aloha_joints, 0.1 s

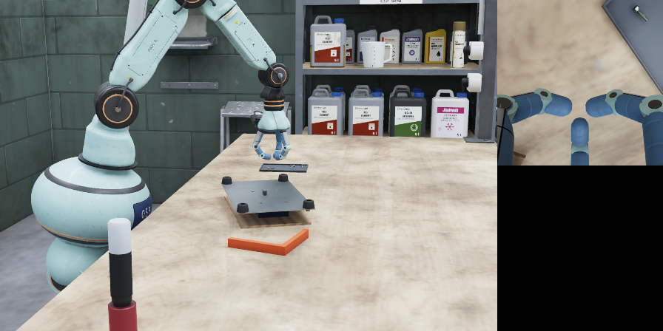R joints -26 18 113 -9 39 11, 380 187 818, 1 -1 -100, 93 36 0, 16, tips 0 -18 132, 13 7 132, -13 7 132. Torso joints 155. Base. Camera 685 -1849 1244, -18 96 -21, 98 18 -1
[-0.446, 0.310, 1.974, -0.149, 0.684, 0.199, 0.11, 0.000, -0.018, 0.132, 0.013, 0.007, 0.132, -0.013, 0.007, 0.132, 0.155, 0.000, 0.000, 0.000]

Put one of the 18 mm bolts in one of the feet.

[-0.543, 0.347, 1.954, -0.166, 0.675, 0.348, 0.11, 0.000, -0.016, 0.133, 0.014, 0.008, 0.133, -0.014, 0.008, 0.132, 0.155, 0.000, 0.000, 0.000]
